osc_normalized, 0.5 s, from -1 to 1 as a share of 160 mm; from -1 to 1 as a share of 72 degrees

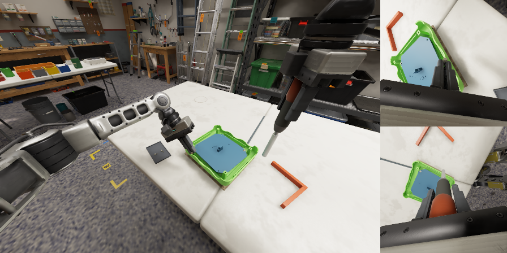R 349 -253 323, 0 0 -100, -97 25 0, 35. L 449 -48 102, -34 -49 -80, 19 80 -57, 3. Base. Head -6 38. Camera 126 -9 469, 78 -8 -62, -10 -99 0

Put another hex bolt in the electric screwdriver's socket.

[-0.003, -0.001, -0.002, 0.000, 0.000, 0.000, 0.99, -0.241, -0.490, 0.064, -0.049, 0.378, 0.295, 0.93, 0.000, 0.000, 0.000, 0.000, 0.000]
